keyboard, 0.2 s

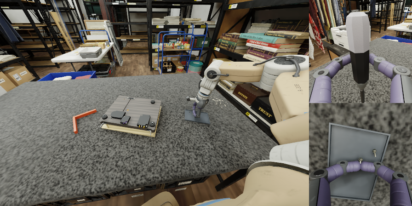R 258 482 472, -8 100 3, 9 -2 100, 0, tips 0 -7 130, 0 7 131. L -699 200 137, -79 10 61, 61 1 79, 25, tips 0 20 145, 0 -21 146. Base. Head -28 39. Camera 1249, 0 63 78, 100 0 0

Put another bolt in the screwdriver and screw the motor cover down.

R> d1 f4 k1 L> x14
